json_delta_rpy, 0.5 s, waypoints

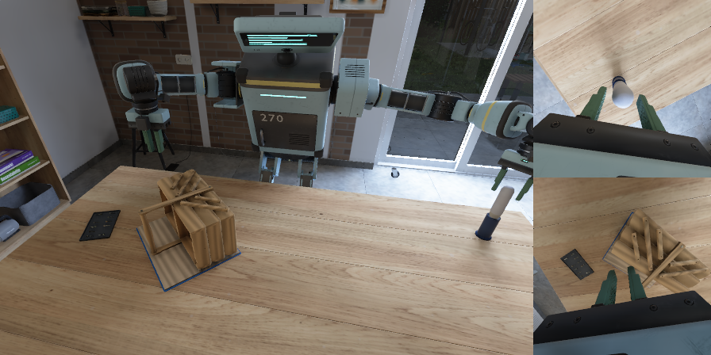R 499 -343 1061, 0 0 -100, -7 100 0, 21. L 346 740 944, 18 -17 -97, -65 -76 1, 54. Base. Camera 1213 162 1468, -82 -18 -54, -21 98 0

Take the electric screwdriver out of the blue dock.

{"right": {"position": {"x": -0.1, "y": -0.1, "z": 1.0}, "rotation": {"roll": 0.0, "pitch": -0.1, "yaw": 0.0}}, "left": {"position": {"x": 8.4, "y": -6.9, "z": -37.8}, "rotation": {"roll": -0.3, "pitch": -0.4, "yaw": 0.0}, "grip": 0.46}}
